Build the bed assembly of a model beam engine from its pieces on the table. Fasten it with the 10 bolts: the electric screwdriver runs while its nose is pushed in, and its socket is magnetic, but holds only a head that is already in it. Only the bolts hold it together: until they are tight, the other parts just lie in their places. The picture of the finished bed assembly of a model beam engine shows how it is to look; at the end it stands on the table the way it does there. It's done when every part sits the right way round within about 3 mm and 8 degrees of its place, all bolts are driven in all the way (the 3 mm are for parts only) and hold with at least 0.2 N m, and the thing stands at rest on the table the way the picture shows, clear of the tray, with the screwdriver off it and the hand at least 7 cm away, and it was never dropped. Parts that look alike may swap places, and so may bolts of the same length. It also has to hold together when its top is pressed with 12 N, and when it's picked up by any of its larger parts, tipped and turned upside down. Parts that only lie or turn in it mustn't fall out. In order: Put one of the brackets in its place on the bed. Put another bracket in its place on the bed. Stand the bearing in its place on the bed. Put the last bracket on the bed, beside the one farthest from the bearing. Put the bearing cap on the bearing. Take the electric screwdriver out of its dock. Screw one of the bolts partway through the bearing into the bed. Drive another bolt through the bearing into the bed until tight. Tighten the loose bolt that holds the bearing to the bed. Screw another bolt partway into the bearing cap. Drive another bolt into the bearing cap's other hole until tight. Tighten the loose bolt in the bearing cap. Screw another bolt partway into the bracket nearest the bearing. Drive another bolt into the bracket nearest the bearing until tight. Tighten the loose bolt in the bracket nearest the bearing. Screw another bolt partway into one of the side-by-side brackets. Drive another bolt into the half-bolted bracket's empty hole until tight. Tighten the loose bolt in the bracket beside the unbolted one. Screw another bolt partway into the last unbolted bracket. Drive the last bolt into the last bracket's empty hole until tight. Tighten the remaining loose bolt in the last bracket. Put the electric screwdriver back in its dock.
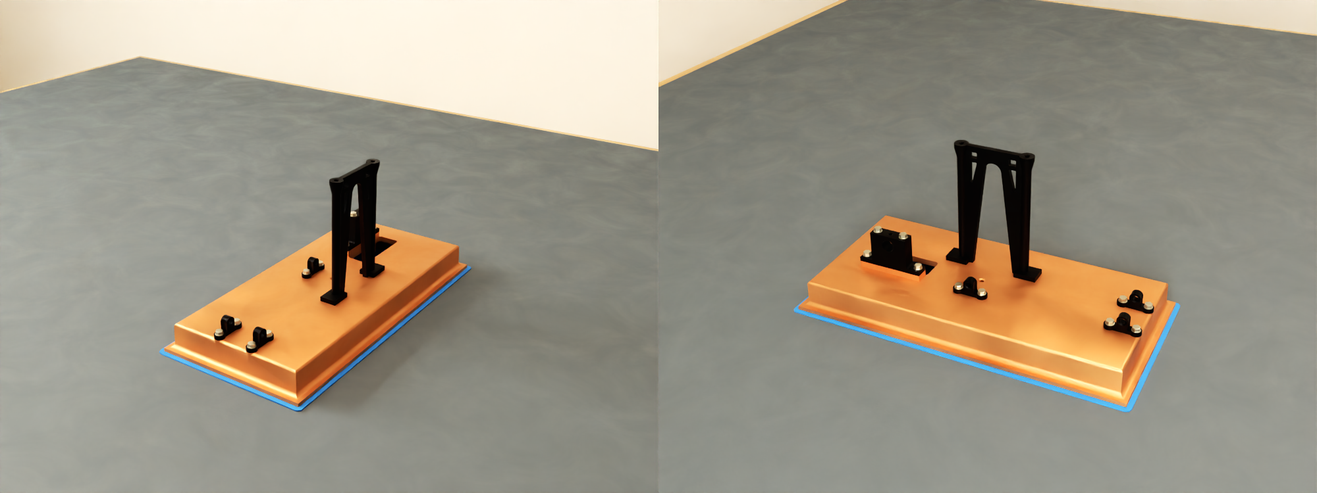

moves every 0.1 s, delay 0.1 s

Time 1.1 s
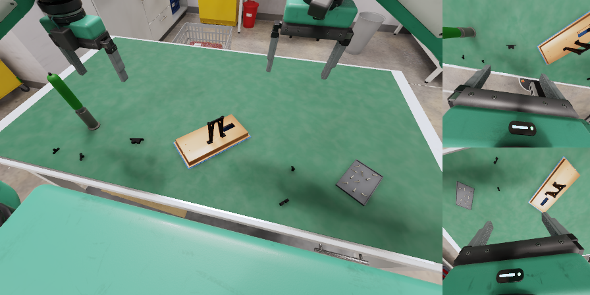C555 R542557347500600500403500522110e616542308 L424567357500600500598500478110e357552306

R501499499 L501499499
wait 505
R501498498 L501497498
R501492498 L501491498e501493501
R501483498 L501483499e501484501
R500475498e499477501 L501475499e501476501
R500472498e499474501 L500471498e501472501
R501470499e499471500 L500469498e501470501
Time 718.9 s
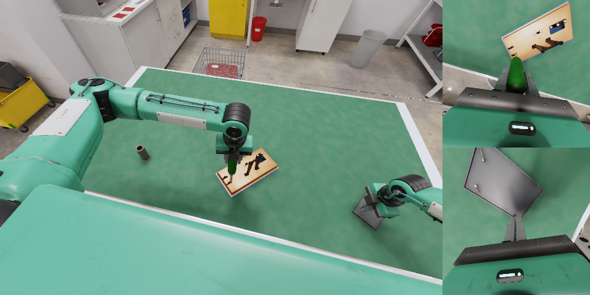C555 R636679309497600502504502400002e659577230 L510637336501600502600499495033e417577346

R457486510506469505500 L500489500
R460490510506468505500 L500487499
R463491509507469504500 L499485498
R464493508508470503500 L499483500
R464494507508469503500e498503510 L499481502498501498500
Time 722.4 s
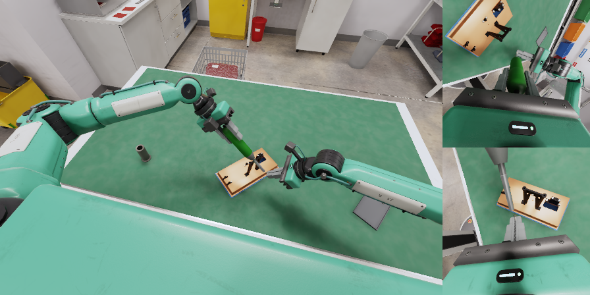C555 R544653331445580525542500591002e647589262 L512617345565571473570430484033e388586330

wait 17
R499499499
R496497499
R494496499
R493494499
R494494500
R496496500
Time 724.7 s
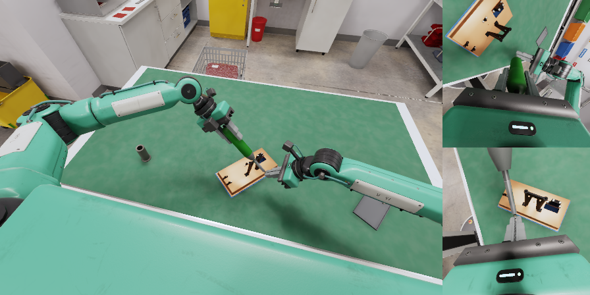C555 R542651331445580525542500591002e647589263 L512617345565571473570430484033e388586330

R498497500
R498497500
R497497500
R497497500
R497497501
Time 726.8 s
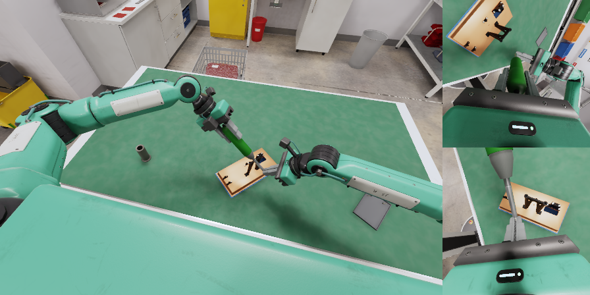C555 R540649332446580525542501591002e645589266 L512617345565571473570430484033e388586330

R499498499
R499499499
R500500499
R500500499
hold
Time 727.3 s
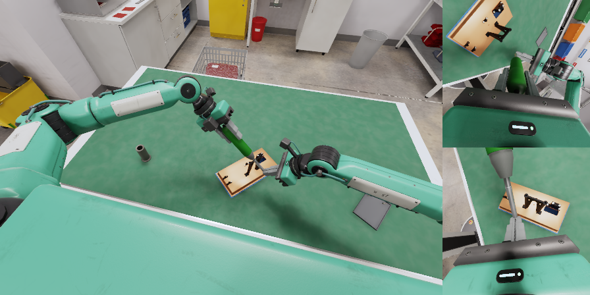C555 R541650332445580525542500591001e646590265 L512617345565571473570430484033e388586330

R500499499
hold
hold
hold
hold
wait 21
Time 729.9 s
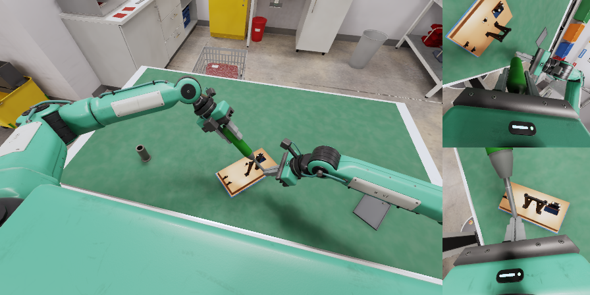C555 R541650332445580525542500591001e646590265 L512617345565571473570430484033e388586330

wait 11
R499500500500500500514
hold
R499499499
hold
R500498498 L499498499
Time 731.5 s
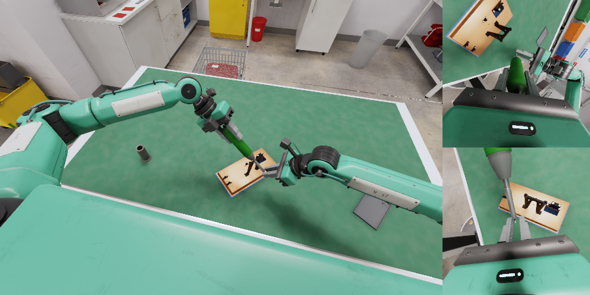C555 R541650332445580525542500591015e646590265 L512617345565571473570430484033e388586330

R507493495 L493494501499500501500
R516487492 L486490503499500505500
R530488490502499497500 L485492503499498514500
R543494489503497495500 L490498501499496524500
R551503491503496493500e517478472 L498503495501492530500e533474527
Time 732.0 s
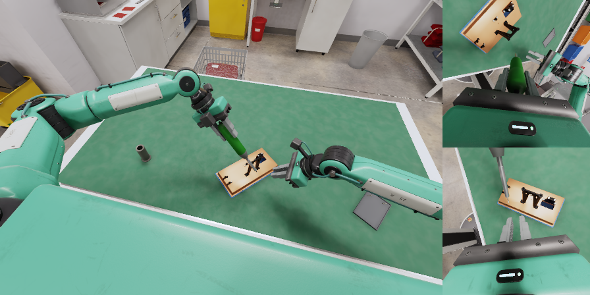C555 R553646329448581526540497591015e652584256 L507616346550582473583445487033e391580334

R553509493503495491500 L503506489504489531500
R551511493504494490500 L503511482509487529500
R549511492504493489500 L500516478512485526500
R548511492503493488500 L498520477514485521500
R549512493502492487500 L497525479513487516500
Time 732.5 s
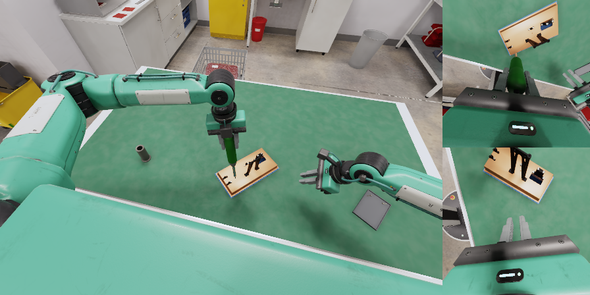C555 R579652326460588526529485595015e658575243 L507624338508600495600492506033e410572345

R552514495501491487500 L498526486509492509500
R553514496501490487500e504489490 L499522493
R553513495500489487500 L499512497500499500500
R552512493499489487500
R552513492498489488500
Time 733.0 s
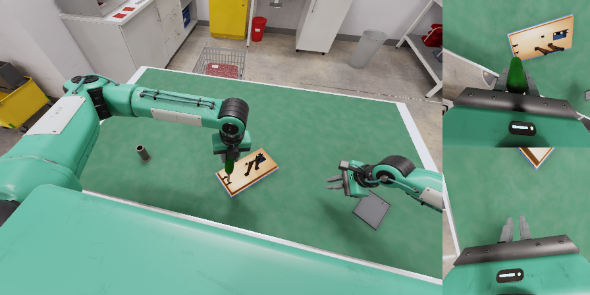C555 R606659323476595522507479598015e660570236 L507633334500600503599500513033e415575346

R552514492497489488500
R551512493496489489500
R549510493496489490500
R550510492496489492500
R551511491495489492500
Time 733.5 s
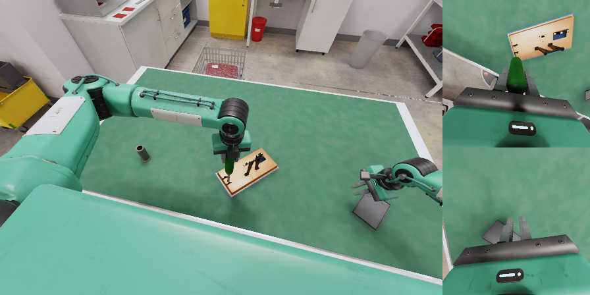C555 R633666320490599512484486598015e660569233 L507633334500600503599500513033e415575346

R552512491495490493500e500499504
R551512491495491494500 Le501497501
R551512492496491495500
R549512494496492496500
R542517495496494497500
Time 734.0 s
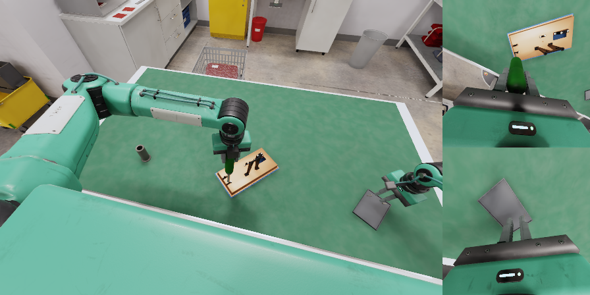C555 R660673316498600503466496594015e660569235 L507633334500600503599500513033e415575346

R532522496497496498500
R518523496499497498500
R507518498500499499500
R499510499
R498503499
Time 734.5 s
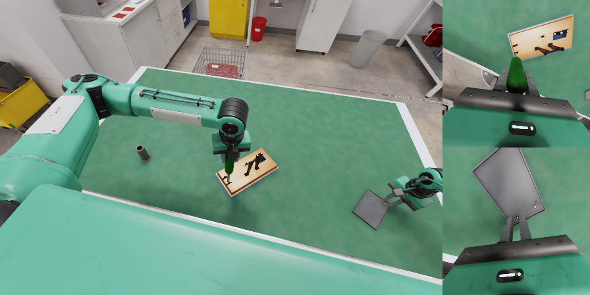C555 R669684315499600500462500593015e658574240 L507633334500600503599500513033e415575346

hold
hold
hold
hold
hold
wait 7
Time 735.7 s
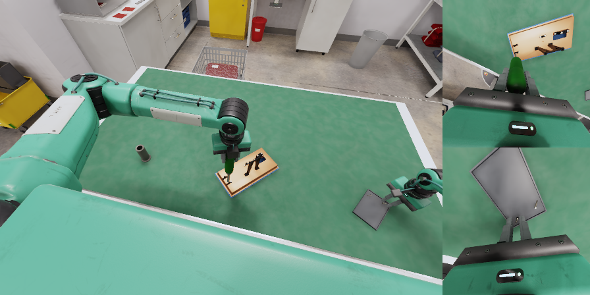C555 R669684315500600500463500593015e658574240 L507633334500600503599500513033e415575346

hold
hold
hold
hold
hold
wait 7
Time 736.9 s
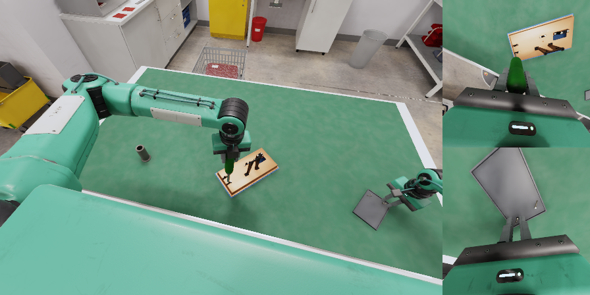C555 R669684315500600500463500593015e658574240 L507633334500600503599500513033e415575346

hold
hold
hold
hold
hold
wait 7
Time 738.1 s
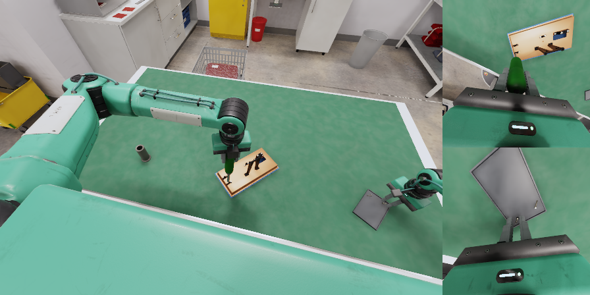C555 R669684315500600500463500593015e658574240 L507633334500600503599500513033e415575346

hold
hold
hold
hold
hold
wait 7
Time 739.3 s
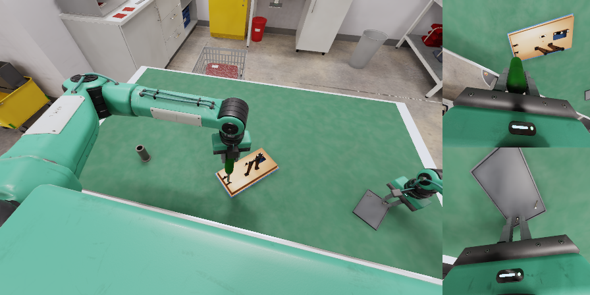C555 R669684315500600500463500593015e658574240 L507633334500600503599500513033e415575346

hold
hold
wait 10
R499499499
R499501499
R499504499
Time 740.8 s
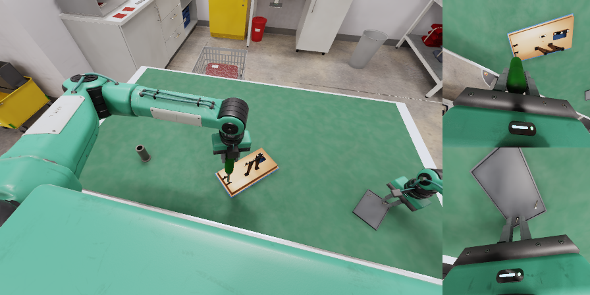C555 R669684315500600500463500593015e658574240 L507633334500600503599500513033e415575346

R499504499
R498504499500501499500
R498504500
R498503500
R499502499
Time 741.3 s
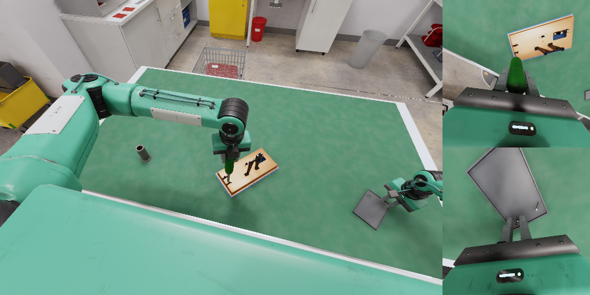C555 R669687316500600500463500593015e658576241 L507633334500600503599500513033e415575346

R499502499
R498502499
R498502499
hold
R499500499
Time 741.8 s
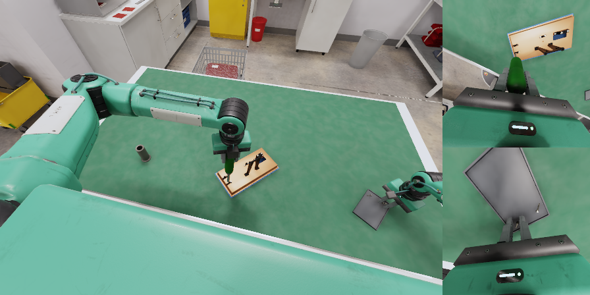C555 R669689315500600500463500593015e657577241 L507633334500600503599500513033e415575346

R499500499
hold
R499500500
R499498499
hold
hold
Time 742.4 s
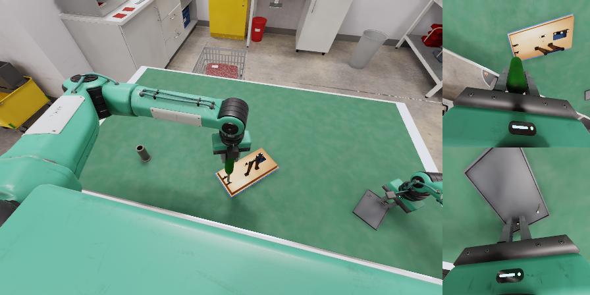C555 R669689315500600500463500593015e657577241 L507633334500600503599500513033e415575346

R499499500
hold
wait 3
R498499500500500500485
hold
hold
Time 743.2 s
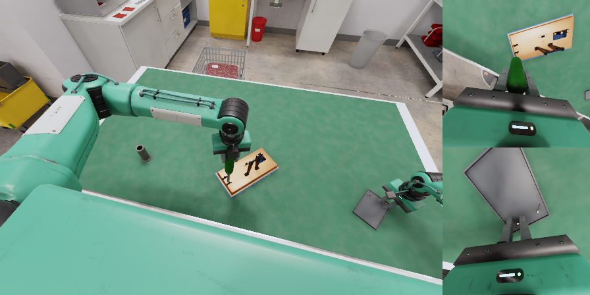C555 R669689316500600500463500593006e657577242 L507633334500600503599500513033e415575346

R499499499
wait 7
R498499499
R497498499
R495498499
R494498499
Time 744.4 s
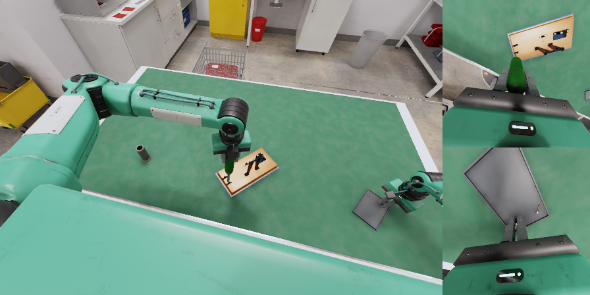C555 R668689315500600500463500593006e657577241 L507633334500600503599500513033e415575346

R494498500
R495498500
R494498500
R494498499
R494498499
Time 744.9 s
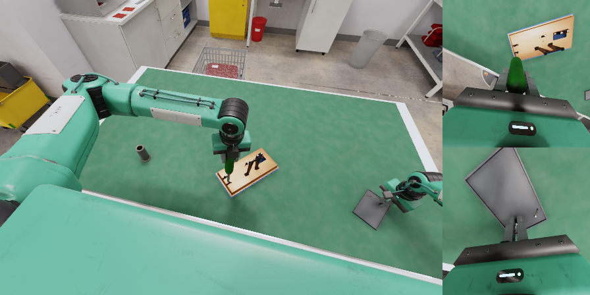C555 R666689316500600500463500593006e657577241 L507633334500600503599500513033e415575346

R495499499
R496499499
R497499498500500500515
R498499499500500500504
hold
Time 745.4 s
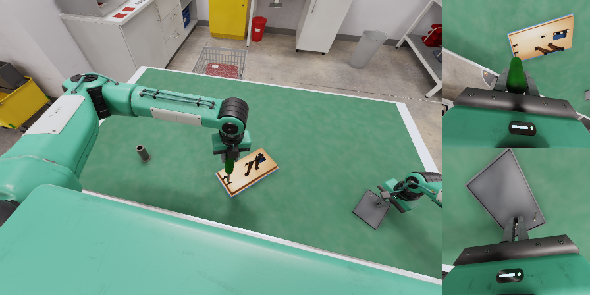C555 R664689315500600500463500593018e658577241 L507633334500600503599500513033e415575346

R500499500
R501498499
R503498500
R504498501
R504498501
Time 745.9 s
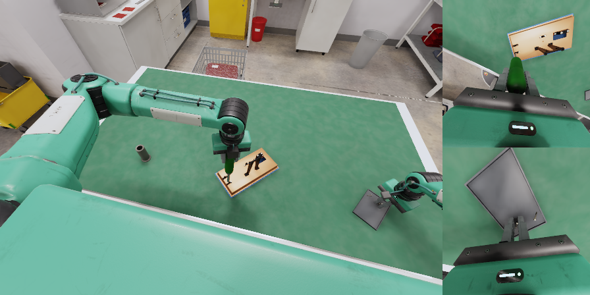C555 R665689315500600500463500593010e657577241 L507633334500600503599500513033e415575346

R504498501
R504498501
R503498502
R502499501
R501499500
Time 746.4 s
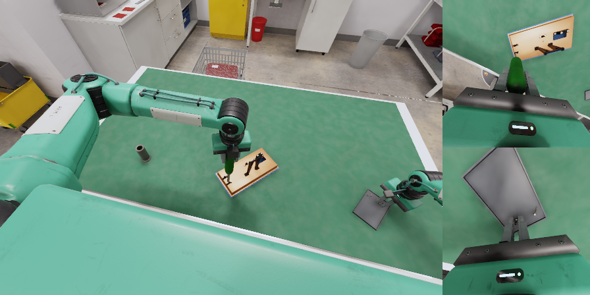C555 R668689317500600500463500593010e657577242 L507633334500600503599500513033e415575346

hold
R499498499
hold
hold
hold
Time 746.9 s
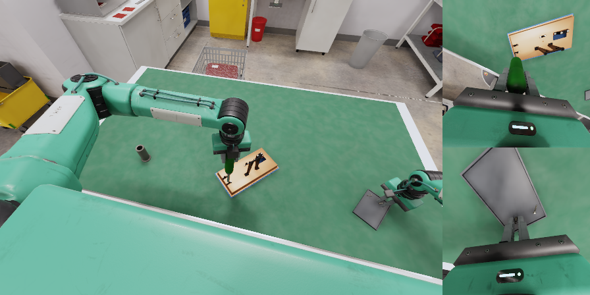C555 R668689317500600500463500593010e657577242 L507633334500600503599500513033e415575346

hold
hold
hold
hold
hold
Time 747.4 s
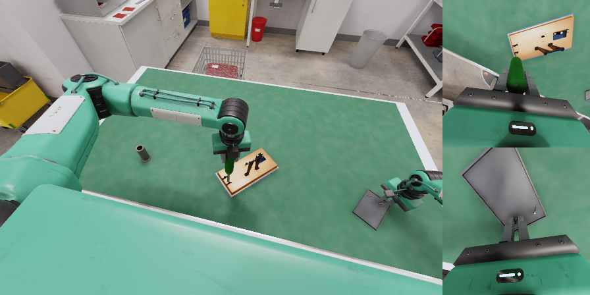C555 R668689317500600500463500593010e657577242 L507633334500600503599500513033e415575346

hold
hold
hold
hold
hold
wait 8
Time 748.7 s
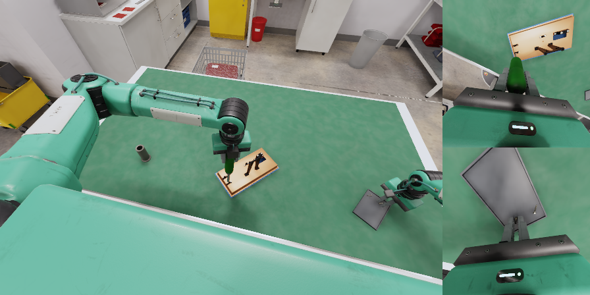C555 R668689317500600500463500593010e657577242 L507633334500600503599500513033e415575346

hold
hold
hold
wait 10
R501499499
hold
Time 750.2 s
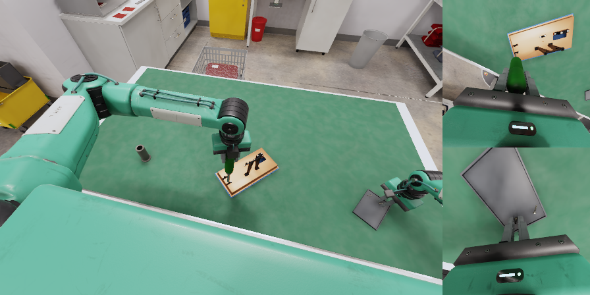C555 R668689317500600500463500593010e657577242 L507633334500600503599500513033e415575346

R501500499
R500500498500500500490
hold
hold
hold
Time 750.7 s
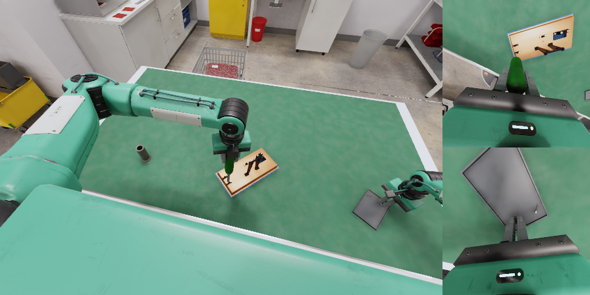C555 R669689316500600500463500593006e657577242 L507633334500600503599500513033e415575346

hold
hold
hold
hold
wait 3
R499499499500500500515
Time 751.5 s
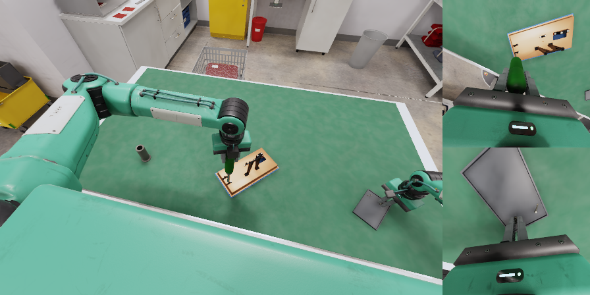C555 R669689316500600500463500593006e657577242 L507633334500600503599500513033e415575346

R499499499500500500504
R499499500
R499496500
R499492500
R500488500
